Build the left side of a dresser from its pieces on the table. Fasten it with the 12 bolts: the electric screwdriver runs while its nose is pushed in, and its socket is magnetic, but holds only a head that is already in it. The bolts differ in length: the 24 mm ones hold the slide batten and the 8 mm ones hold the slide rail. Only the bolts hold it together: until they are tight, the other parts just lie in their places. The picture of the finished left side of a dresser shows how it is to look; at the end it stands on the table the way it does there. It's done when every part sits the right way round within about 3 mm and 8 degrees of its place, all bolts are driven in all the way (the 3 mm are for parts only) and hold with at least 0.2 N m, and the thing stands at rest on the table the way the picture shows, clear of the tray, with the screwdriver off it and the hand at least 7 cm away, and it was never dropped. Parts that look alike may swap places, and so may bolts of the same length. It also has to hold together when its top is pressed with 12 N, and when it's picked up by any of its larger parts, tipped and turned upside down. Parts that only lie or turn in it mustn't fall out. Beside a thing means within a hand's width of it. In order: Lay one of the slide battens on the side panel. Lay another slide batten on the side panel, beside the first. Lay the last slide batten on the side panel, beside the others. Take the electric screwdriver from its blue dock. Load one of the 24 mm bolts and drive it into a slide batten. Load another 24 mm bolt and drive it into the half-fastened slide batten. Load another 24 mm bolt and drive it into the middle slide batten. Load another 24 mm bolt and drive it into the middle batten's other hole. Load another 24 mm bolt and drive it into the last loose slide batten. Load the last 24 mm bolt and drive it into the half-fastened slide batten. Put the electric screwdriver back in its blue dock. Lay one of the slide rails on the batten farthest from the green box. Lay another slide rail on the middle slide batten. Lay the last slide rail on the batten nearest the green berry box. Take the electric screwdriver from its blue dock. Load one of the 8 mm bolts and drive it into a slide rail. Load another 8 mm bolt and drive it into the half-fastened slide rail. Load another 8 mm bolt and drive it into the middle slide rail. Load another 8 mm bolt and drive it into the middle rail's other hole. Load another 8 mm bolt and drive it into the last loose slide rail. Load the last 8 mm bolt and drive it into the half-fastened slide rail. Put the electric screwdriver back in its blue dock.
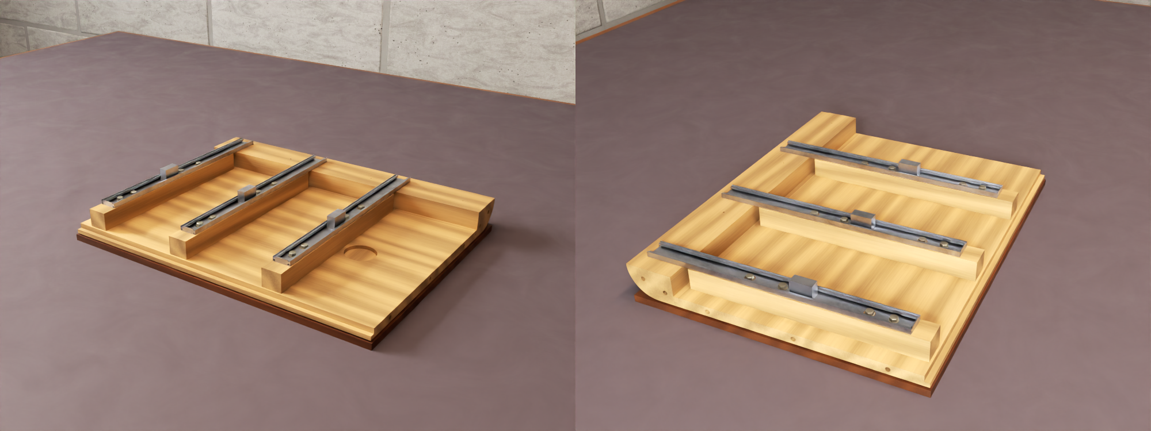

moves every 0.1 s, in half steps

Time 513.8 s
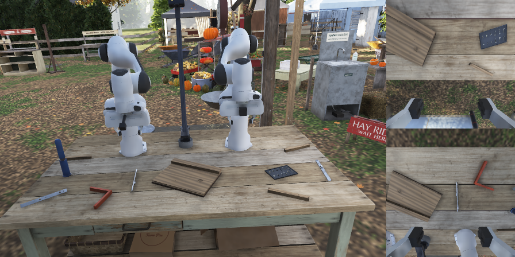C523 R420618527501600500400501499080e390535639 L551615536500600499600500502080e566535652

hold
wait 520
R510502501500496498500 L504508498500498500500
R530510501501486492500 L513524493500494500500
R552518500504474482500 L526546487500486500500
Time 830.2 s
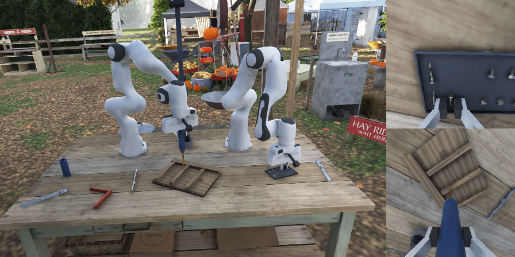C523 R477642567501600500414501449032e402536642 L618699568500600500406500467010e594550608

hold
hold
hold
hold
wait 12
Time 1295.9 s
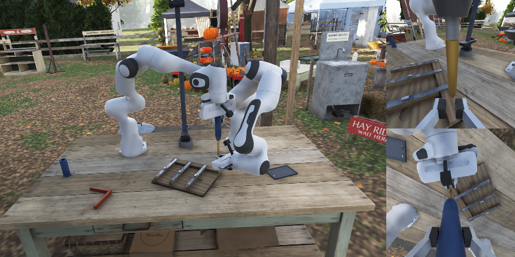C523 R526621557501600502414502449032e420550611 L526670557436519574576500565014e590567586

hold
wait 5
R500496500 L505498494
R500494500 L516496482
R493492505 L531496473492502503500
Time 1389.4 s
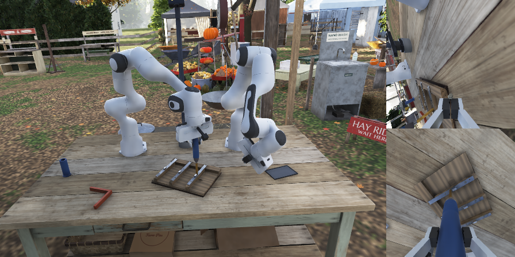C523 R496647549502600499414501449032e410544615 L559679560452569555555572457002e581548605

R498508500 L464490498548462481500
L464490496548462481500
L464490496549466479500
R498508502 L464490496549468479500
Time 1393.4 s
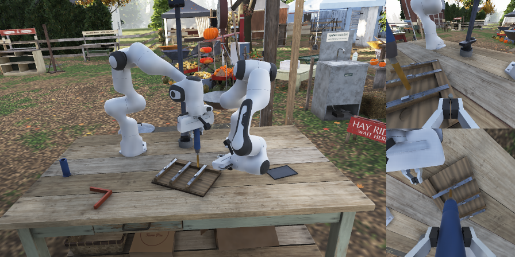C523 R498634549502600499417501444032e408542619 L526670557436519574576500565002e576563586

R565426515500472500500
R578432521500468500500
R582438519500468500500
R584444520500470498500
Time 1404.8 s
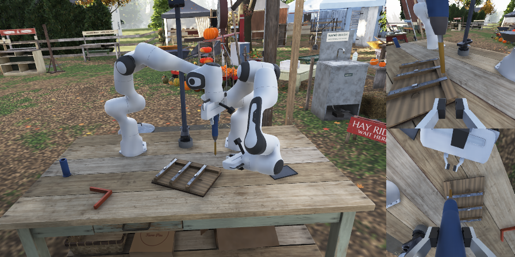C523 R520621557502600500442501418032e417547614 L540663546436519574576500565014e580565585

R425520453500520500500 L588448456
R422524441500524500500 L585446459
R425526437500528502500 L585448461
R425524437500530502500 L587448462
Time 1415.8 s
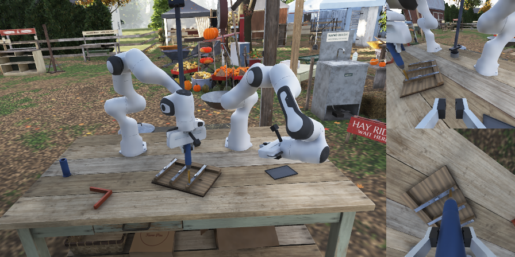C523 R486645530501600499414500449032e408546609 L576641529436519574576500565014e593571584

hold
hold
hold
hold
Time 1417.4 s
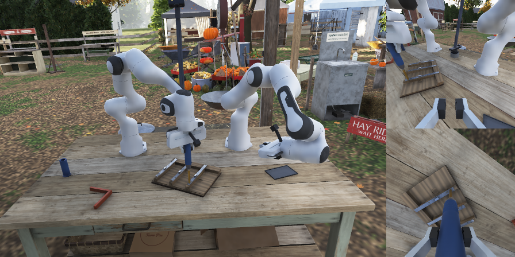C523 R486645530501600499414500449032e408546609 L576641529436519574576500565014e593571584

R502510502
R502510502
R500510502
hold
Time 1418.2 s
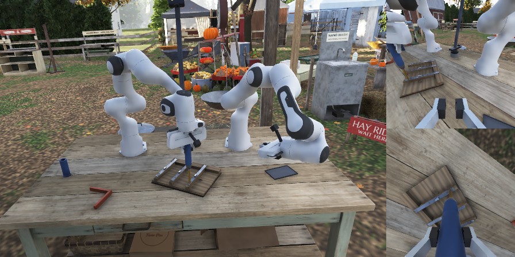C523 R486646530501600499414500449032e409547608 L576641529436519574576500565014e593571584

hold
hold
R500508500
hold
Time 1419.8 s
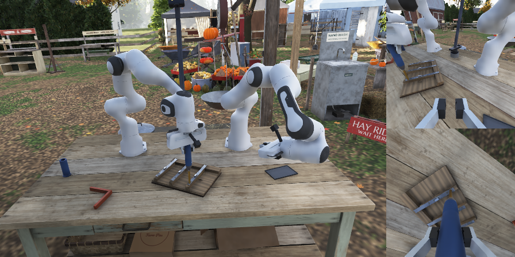C523 R486646530501600499414500449032e409547608 L576641529436519574576500565014e593571584

R498508502
hold
hold
hold
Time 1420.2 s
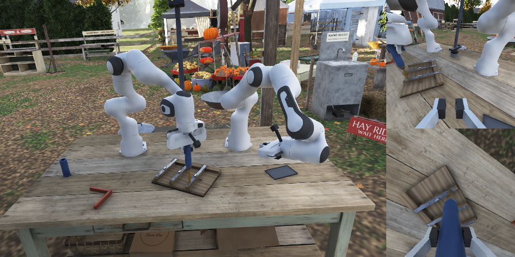C523 R486646530501600499414500449032e409547608 L576641529436519574576500565014e593571584

R500510500
hold
hold
hold
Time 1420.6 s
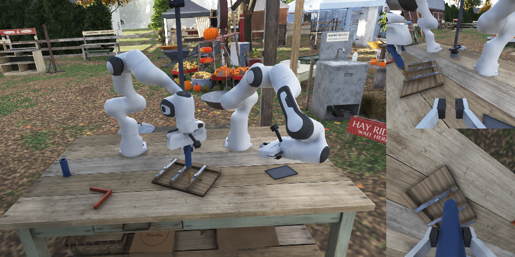C523 R486647530501600499414500449032e409547608 L576641529436519574576500565014e593571584

R498510502
hold
hold
R500510502
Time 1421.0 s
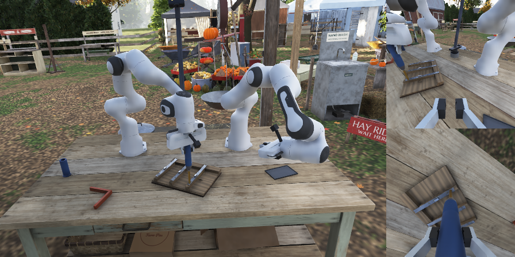C523 R486647530501600499414501449032e409547608 L576641529436519574576500565014e593571584

hold
hold
R498504500
R500496500
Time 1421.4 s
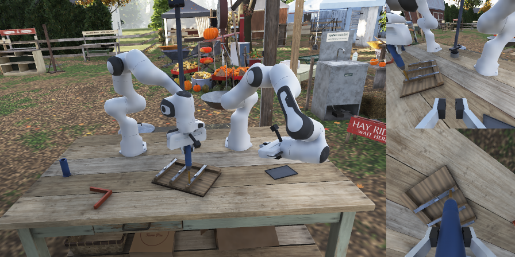C523 R486647530501600499414500449032e409547608 L576641529436519574576500565014e593571584

R500494500
hold
hold
R500504500
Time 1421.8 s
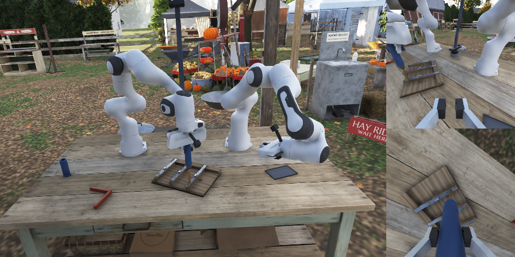C523 R486646530501600499414500449032e409547608 L576641529436519574576500565014e593571584

R500508502
R500510502
R498510502
R498510500
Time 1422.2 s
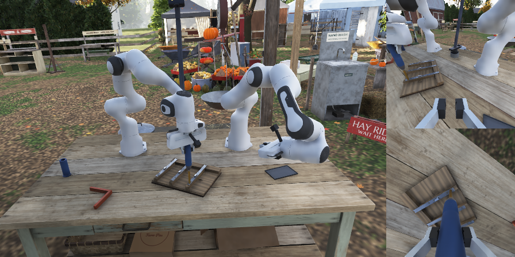C523 R486646530501600499415500448032e409547608 L575641529436519574576500565014e593571584

R498510502
R500510502
hold
hold
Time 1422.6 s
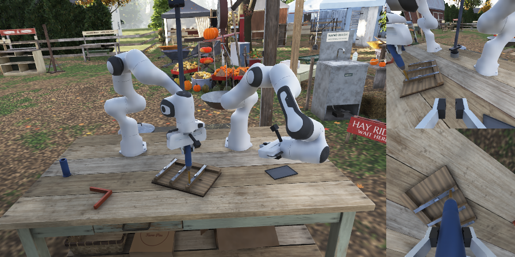C523 R486647530501600499414500449032e409547608 L576641529436519574576500565014e593571584

hold
hold
hold
hold
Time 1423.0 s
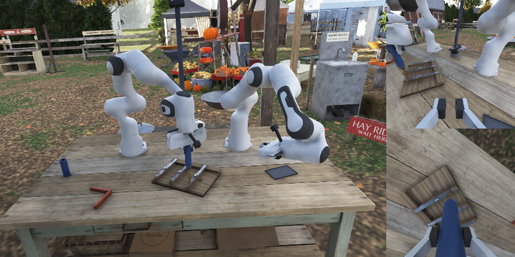C523 R486647530501600499414500449032e409547608 L576641529436519574576500565014e593571584

hold
hold
hold
hold
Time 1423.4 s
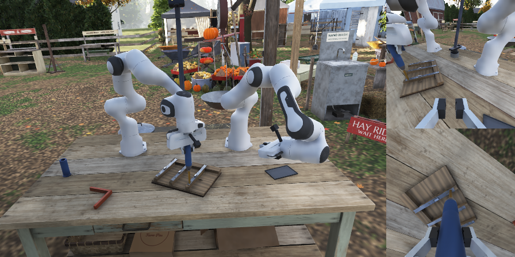C523 R486647530501600499414500449032e409547608 L576641529436519574576500565014e593571584

hold
R500500502
R500488502
R500476502
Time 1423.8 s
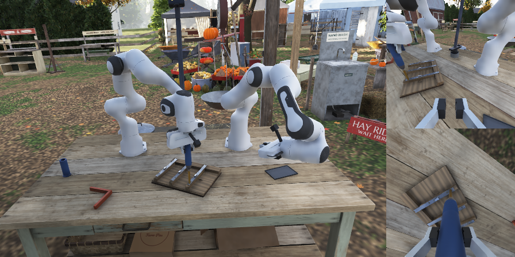C523 R486646530501600499414500449032e409546608 L576641529436519574576500565014e593571584

R498464500
R500450498
R500450498
R502466500
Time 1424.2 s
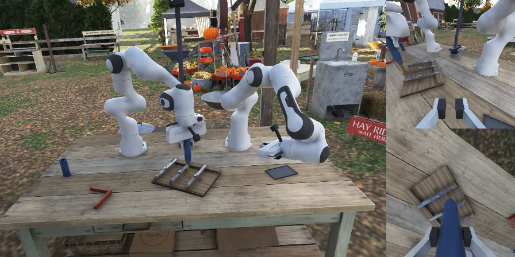C523 R486638530501600499414500449032e407545611 L576641529436519574576500565014e593571584

hold
hold
hold
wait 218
R498494500
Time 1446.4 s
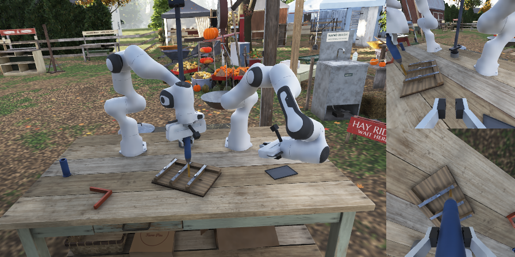C523 R486636530501600499414500449032e407544612 L575641529436519574576500565014e593571584

R492484503
R477476505500502500500
R450474512500504500500
R426476518500506500500
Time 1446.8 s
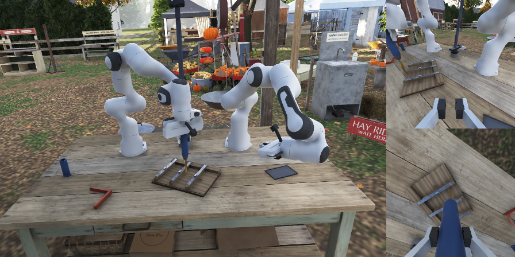C523 R483633531501600499414500450032e405542617 L575641529436519574576500565014e593571584

R409480524500510500500
R400484527500512502500
R397484525500512502500
R397484525502512500500
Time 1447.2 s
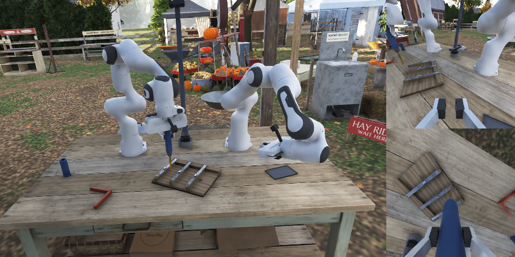C523 R460629537501600498410500457032e398537632 L576641529436519574576500565014e593571584

R396484527502514500500
R396486527500516502500
R398484527500516502500
R398482529502516502500
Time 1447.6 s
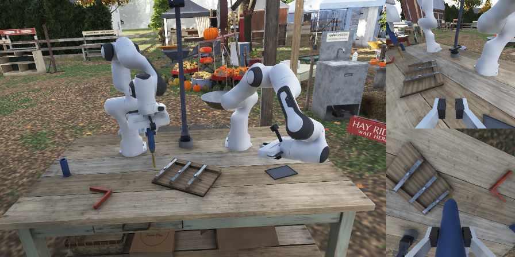C523 R441627542501600498406501465032e392535647 L576641529436519574576500565014e593571584

R396482529500516500500
R396484530500518500500
R396486529502518502500
R396484527502518502500e498512556
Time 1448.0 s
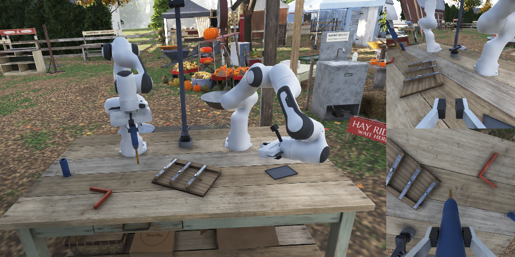C523 R416623549501600498402501479032e388537661 L576641529436519574576500565014e593571584

R396486527500518502500
R397484525500520500500
R394486526502520502500
R394484528500520502500
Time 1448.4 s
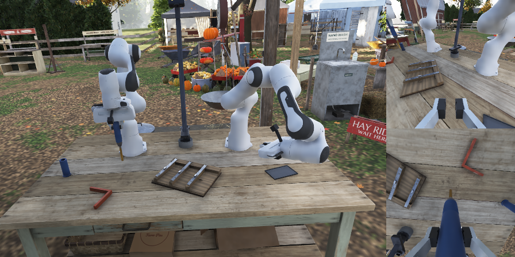C523 R394621554501600498400501493032e388540672 L576641529436519574576500565014e593571584

R394486528500518502500
R394484526500520500500
R394484528502520500500
R394482526500518502500
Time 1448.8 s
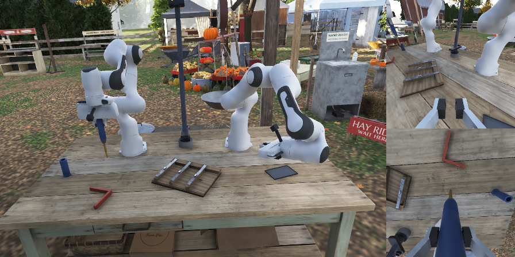C523 R372618561501600498400501507032e390543678 L576641529436519574576500565014e593571584

R394484526500518502500
R394484526502518502500
R394484526502518502500
R395486524500518502500
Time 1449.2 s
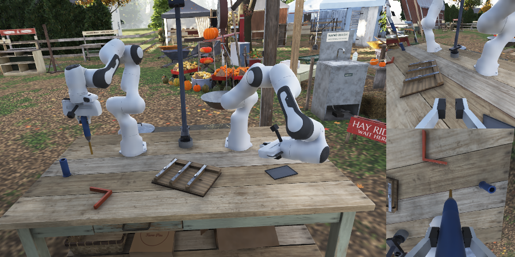C523 R350615566501600498402501519032e392543678 L575641529436519574576500565014e593571584

R392484526500518502500
R392484526502516502500
R392484526502514502500
R394488526500514502500
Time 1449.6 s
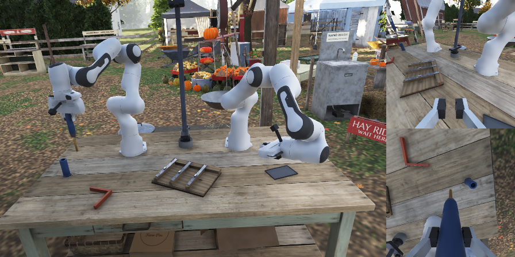C523 R328612572500600498405501530032e391541673 L576641529436519574576500565014e593571584

R394498526500514502500
R401516525500512502500
R415548523502510500500
R436574517500510502500
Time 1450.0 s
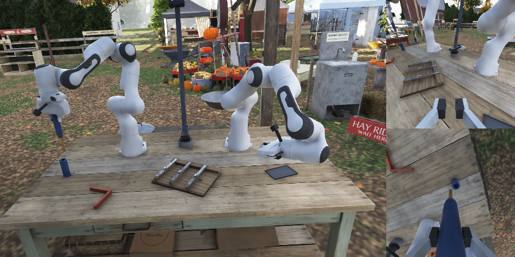C523 R310614577500600498407501538032e387538665 L576641529436519574576500565014e593571584

R465594508
R488600503
R498602502
R498594500
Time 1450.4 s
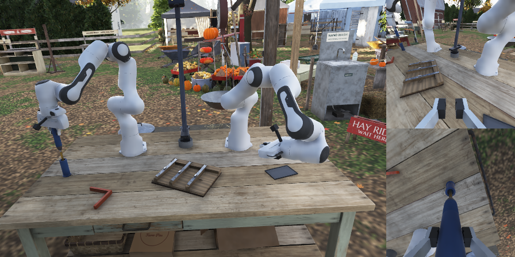C523 R303634579500600498409501541032e381536656 L575641529436519574576500565014e593571584

R500572500
R500550498
R498530498
R500520500
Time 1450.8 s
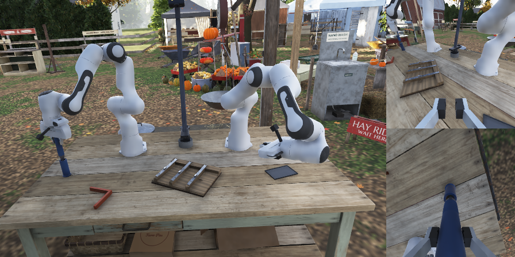C523 R303649579500600498409501541032e377536648 L575641529436519574576500565014e593571584

R500512500
R500510498
R500510498
R500508500
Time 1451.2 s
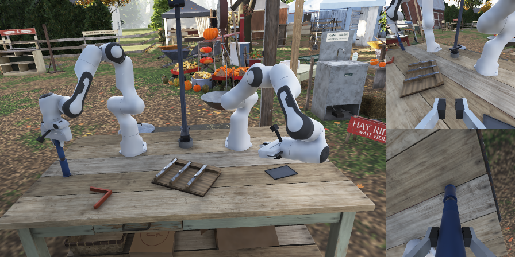C523 R303652578500600498409501541032e376536646 L576641529436519574576500565014e593571584

R500504500
hold
hold
hold
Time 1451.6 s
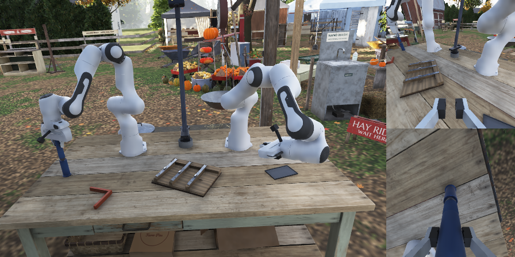C523 R303653578500600498409501541032e376536645 L576641529436519574576500565014e593571584

hold
hold
R500502500502502500524
hold
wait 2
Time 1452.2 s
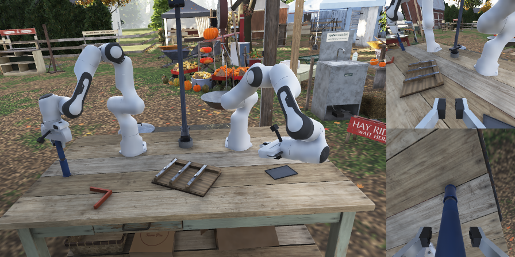C523 R303653578500600498409501542055e376536645 L575641529436519574576500565014e593571584

hold
hold
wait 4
R500486500
R500464500
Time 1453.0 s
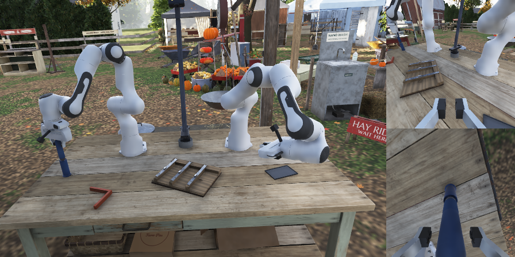C523 R303651578500600498409501542056e376536645 L575641529436519574576500565014e593571584

R500438500
R500424502
R500424502
R500434500
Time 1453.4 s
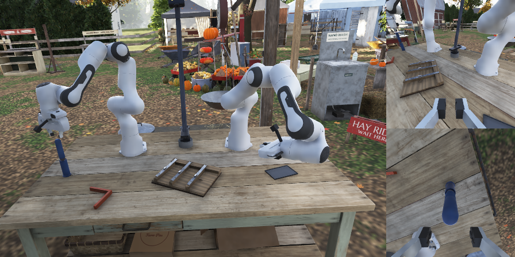C523 R303636579499600498409500542056e381536655 L576641529436519574576500565014e593571584

R500454498
R500478498
hold
hold
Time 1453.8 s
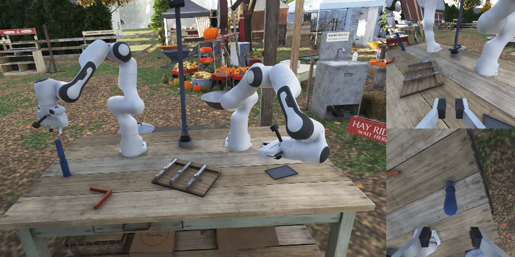C523 R303632578500600498409501542056e383536658 L575641529436519574576500565014e593571584

hold
hold
hold
hold
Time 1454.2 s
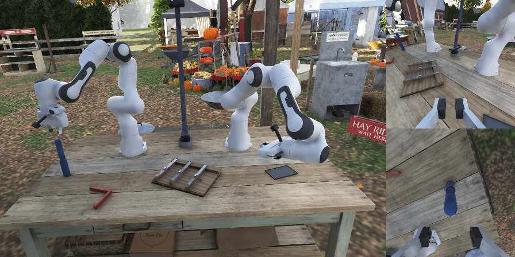C523 R303632578500600498409501542056e383536658 L575641529436519574576500565014e593571584

hold
hold
hold
hold
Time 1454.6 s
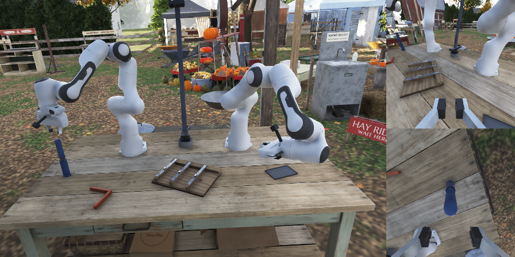C523 R303632578500600498409501542056e383536658 L575641529436519574576500565014e593571584

done
